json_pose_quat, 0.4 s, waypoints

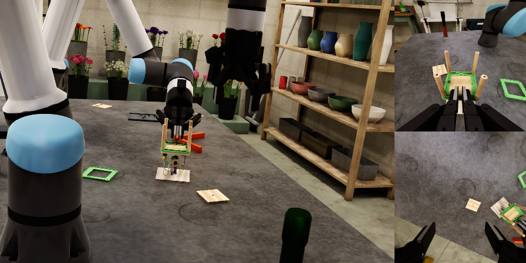R 431 -281 250, 0 0 -100, -50 87 0, 85. L 388 -10 108, -22 -86 -46, -97 24 1, 6. Camera 67 -1169 439, 30 92 -26, 95 -28 10
{"right": {"position": [0.431, -0.281, 0.250], "rotation": [0.001, 0.257, -0.967, 0.000], "gripper": 0.085}, "left": {"position": [0.388, -0.010, 0.108], "rotation": [0.410, 0.528, -0.673, 0.316], "gripper": 0.006}}

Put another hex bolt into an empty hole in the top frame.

{"right": {"rotation": [0.001, 0.256, -0.967, -0.001]}, "left": {"position": [0.386, -0.015, 0.107], "gripper": 0.000}}
